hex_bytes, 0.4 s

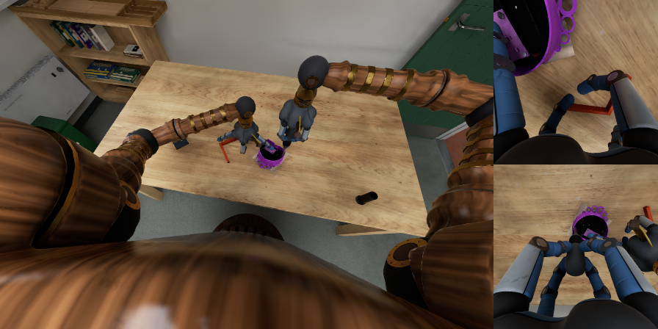R 185 585 418, 1 100 -1, -56 1 83, 30, tips 0 -24 178, 24 -1 178, 0 25 178, -26 -1 178. L -8 774 481, -1 100 0, -18 -1 -98, 15, tips 0 18 163, 145 0 158, 0 -17 163, -146 0 157. Base. Camera 829, 0 90 43, 100 0 0

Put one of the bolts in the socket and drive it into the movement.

802806839800800800EBF8008008008008008008008008008008008008048008017FD80A7FEEBC800800800800800800800800800800800800800800800
